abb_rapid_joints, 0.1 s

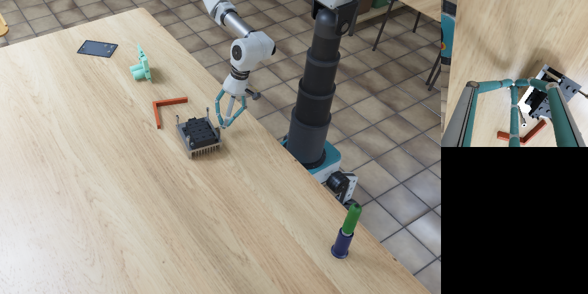R joints 46 24 -92 111 33 -89 101, 440 11 45, 22 -4 -97, 96 -18 22, 6, tips 0 -11 199, 8 4 199, -7 4 199. Torso joints 483. Base. Camera 1096 979 1141, -38 -58 -72, -84 54 1
MoveAbsJ [46.3,23.7,-92.4,110.8,32.6,-88.9,100.7], vmax, fine, tool0;
g_MoveTo 5.6;
Set_thumb [0.0,-10.8,198.6];
Set_index [7.7,4.1,198.6];
Set_middle [-7.1,3.8,198.7];
Set_torso [483.3];
Set_base [0.0,0.0,0.0];

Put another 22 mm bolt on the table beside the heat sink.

MoveAbsJ [45.7,22.9,-94.0,106.5,31.1,-85.3,100.0], vmax, fine, tool0;
g_MoveTo 0.0;
Set_thumb [0.0,-7.9,197.6];
Set_index [4.7,2.0,197.3];
Set_middle [-4.9,1.4,197.7];
Set_torso [484.5];
Set_base [0.0,-0.2,0.0];
